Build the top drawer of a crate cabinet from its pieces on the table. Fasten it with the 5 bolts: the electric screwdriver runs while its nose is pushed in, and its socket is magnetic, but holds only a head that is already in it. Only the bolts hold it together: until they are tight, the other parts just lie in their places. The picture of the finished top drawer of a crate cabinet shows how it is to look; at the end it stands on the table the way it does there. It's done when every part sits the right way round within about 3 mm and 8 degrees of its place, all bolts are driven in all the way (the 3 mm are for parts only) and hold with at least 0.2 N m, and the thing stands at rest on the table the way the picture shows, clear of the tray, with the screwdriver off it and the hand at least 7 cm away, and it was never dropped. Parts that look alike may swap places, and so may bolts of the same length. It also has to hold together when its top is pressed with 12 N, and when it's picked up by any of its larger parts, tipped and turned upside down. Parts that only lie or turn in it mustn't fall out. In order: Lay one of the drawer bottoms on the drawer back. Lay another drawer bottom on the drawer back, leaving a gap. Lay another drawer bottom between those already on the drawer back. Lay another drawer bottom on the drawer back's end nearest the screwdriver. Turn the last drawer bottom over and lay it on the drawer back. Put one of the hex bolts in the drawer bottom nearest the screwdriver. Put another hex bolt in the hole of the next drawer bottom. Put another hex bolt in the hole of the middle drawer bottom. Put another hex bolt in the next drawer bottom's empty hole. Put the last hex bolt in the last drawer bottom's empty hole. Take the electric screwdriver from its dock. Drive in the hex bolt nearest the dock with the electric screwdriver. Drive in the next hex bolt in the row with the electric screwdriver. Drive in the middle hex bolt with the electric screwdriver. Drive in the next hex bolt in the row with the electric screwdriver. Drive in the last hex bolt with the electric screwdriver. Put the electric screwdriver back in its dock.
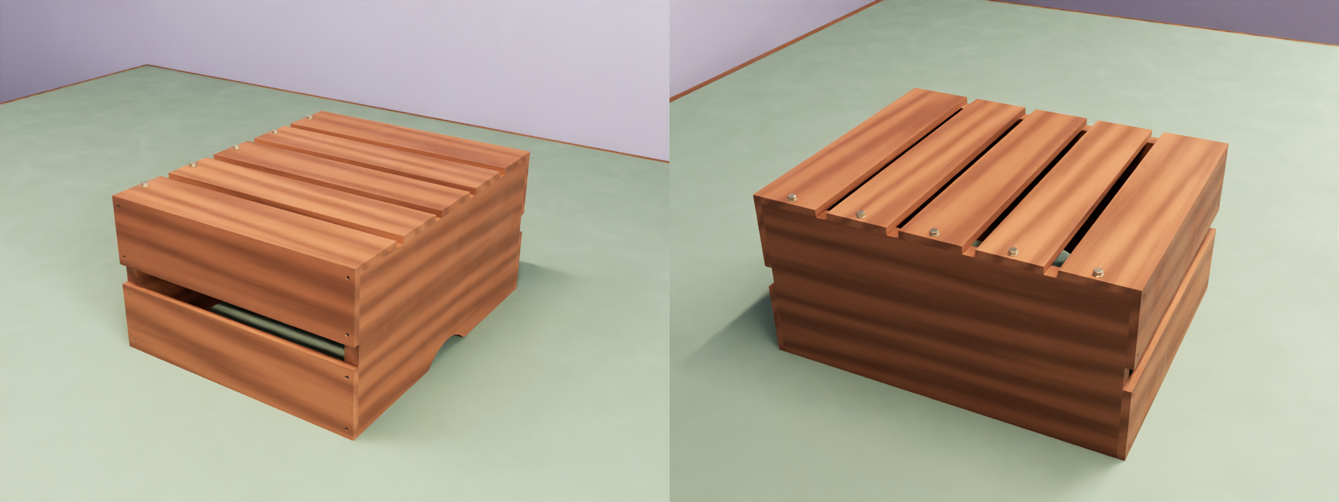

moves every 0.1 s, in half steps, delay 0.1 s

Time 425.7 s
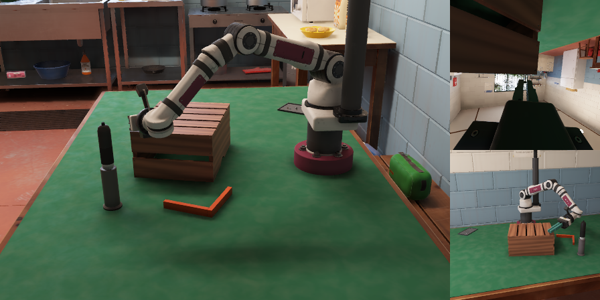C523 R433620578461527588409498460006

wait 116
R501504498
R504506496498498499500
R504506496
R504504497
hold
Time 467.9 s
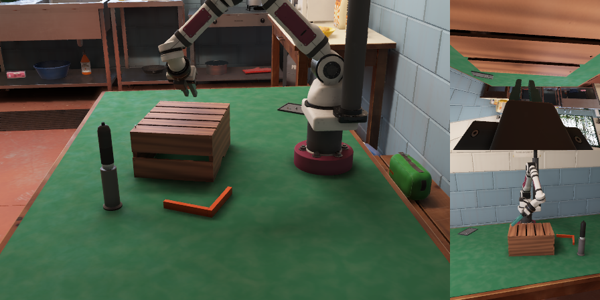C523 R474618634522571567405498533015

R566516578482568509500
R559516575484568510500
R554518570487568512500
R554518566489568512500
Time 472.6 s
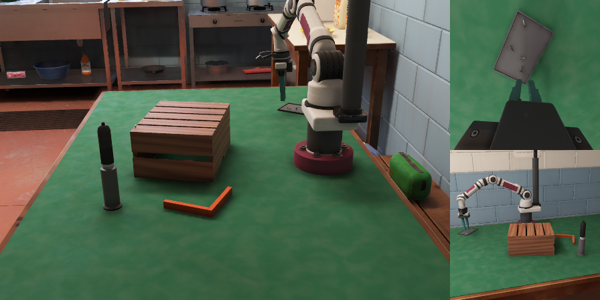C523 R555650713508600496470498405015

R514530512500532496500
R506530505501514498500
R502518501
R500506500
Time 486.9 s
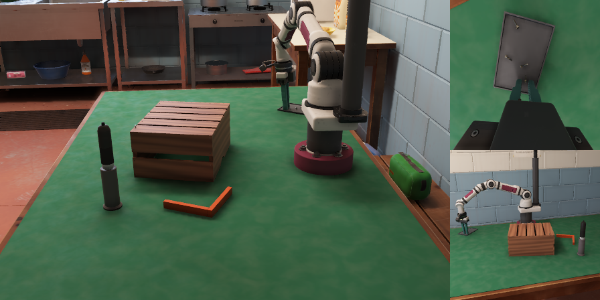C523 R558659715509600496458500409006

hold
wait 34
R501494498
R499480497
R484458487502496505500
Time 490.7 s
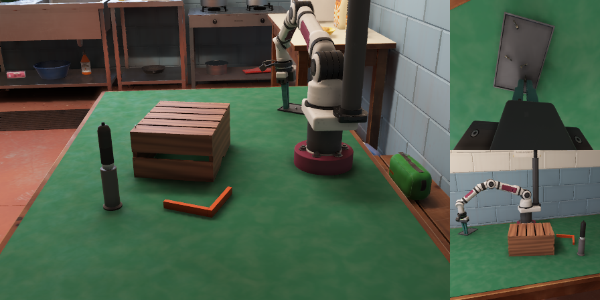C523 R558657715509600496458500409006

R461444471504492511500
R440442454505488516500
R428446443505486521500
R420452437506484523500
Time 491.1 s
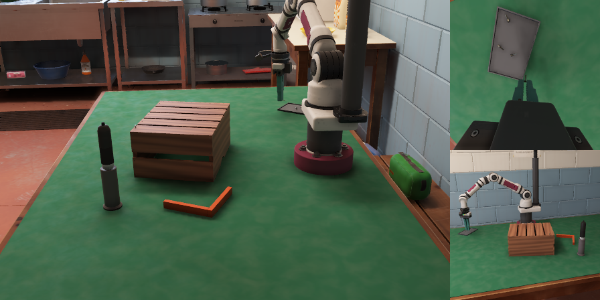C523 R547646707499600501465500406006

R417458438505484525500
R418462436505482525500
R419464434505482525500
R420466428503484526500
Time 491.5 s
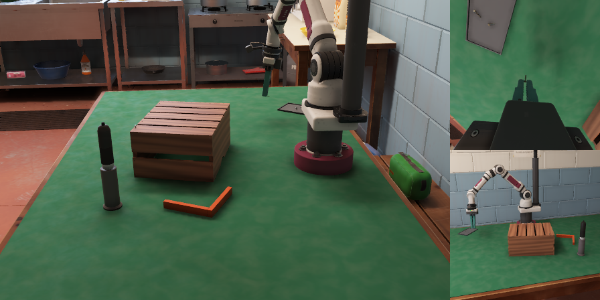C523 R530638693482598505477501403006

R420466423503484526500
R423464423503482526500
R424464425503482526500
R422468424500482527500
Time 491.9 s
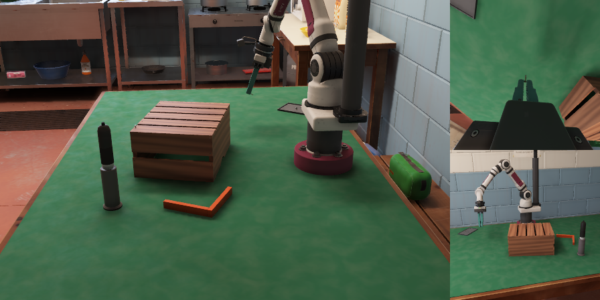C523 R515631678465593505488501401006

R420472423500482527500
R418472423500482527500
R419472425498482526500
R421472426498482526500
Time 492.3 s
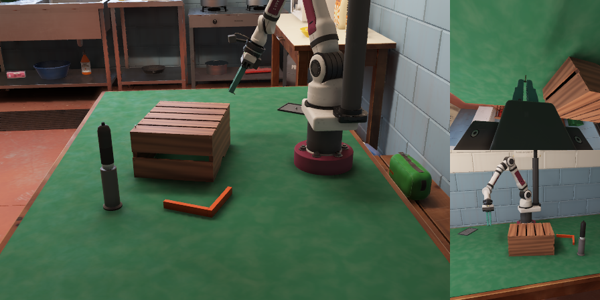C523 R498625662449586500500501400006

R422474424497482528500
R423476423497484528500
R424476421497484528500
R424478419495482527500
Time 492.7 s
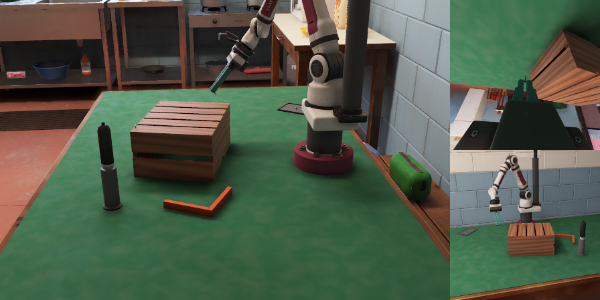C523 R483620647435575493511501401006

R425480417495482527500
R424480419494482526500
R424482419494482526500
R426482420493482528500
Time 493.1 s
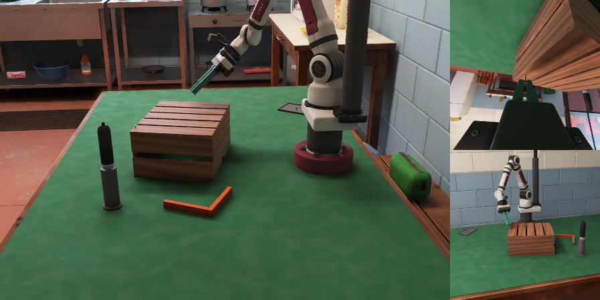C523 R468616630424563482523501403006

R429482419493482528500
R428484416491482527500
R427490414492482525500
R429496415492482525500
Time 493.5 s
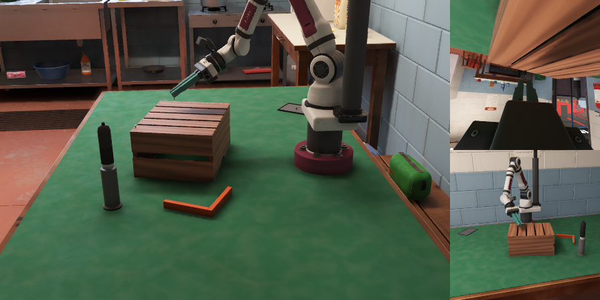C523 R453614613418548470535501406006

R430500417489484526500
R432504418489484526500
R434506417490484524500
R450514434491488518500
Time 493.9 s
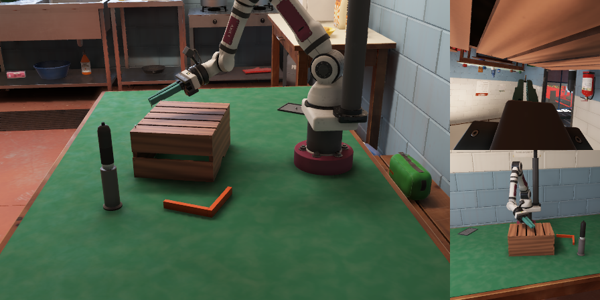C523 R439614596415532458545501411006

R470522458495492511500
R486526479497496505500
R497522492
R501514498
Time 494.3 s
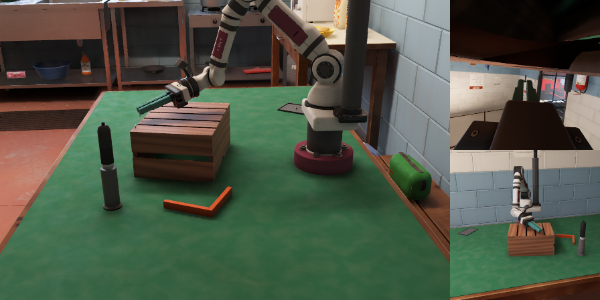C523 R435619590415526454548501412006

hold
hold
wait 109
R504502500
R509506500501502498500
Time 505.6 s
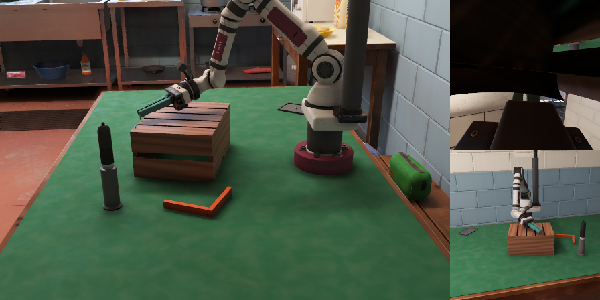C523 R435620590415526454548501412006

hold
R502502501
hold
hold
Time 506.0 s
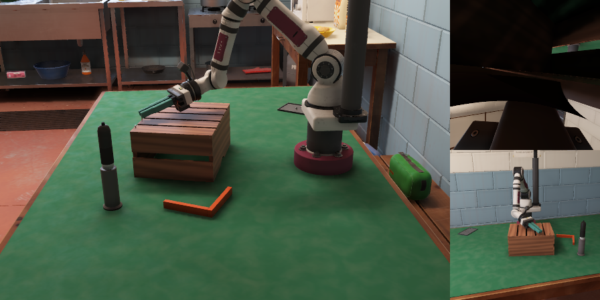C523 R436620590415527455547501412006

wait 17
R500500500497500501500
R500502500496500500500
hold
R499500502498500499500
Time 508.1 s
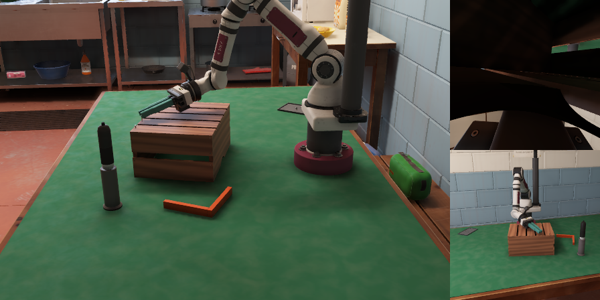C523 R436621590415526454547499412006

hold
hold
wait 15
R501500498504500500500
hold
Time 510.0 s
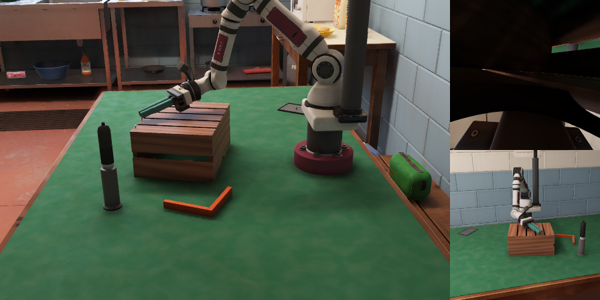C523 R436620591415526454547499412006

hold
hold
R500500500502500501500
hold
hold
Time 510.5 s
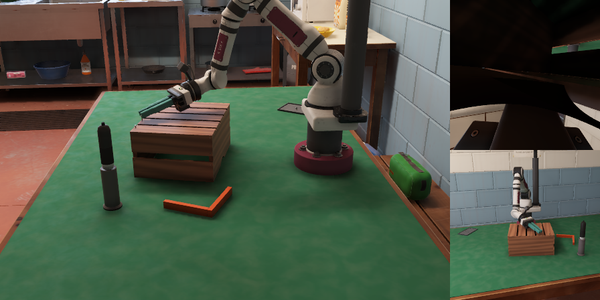C523 R436621590415527455547502412006

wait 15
R500500500498500499500
R500500500496500500500
R500500500496500500500
hold
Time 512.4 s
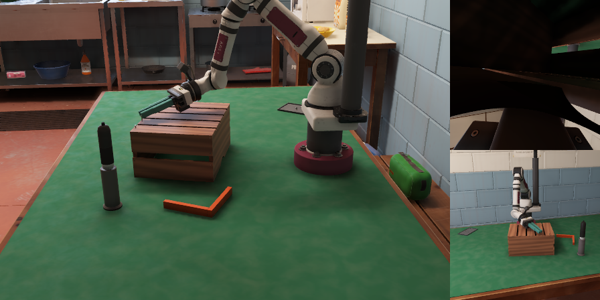C523 R436620590415526454547500412006

R500500500498500499500
hold
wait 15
R500500500502500501500
R500500500504500502500
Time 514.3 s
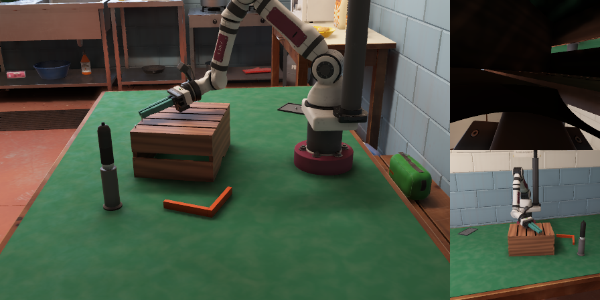C523 R436621590415526454547499412006

hold
hold
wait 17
R500506500
R500510500
